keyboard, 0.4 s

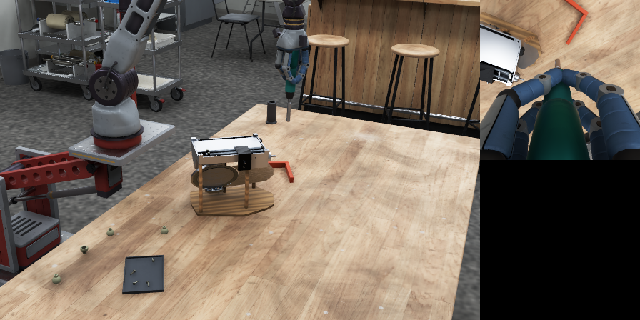R 164 463 1680, 2 100 0, 80 -2 59, 0, tips 21 -3 144, 18 7 145, -18 3 144, -18 -8 145. Base. Camera 825, 1 40 92, 100 -2 0

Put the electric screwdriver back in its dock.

> d44 r8 w73 e3
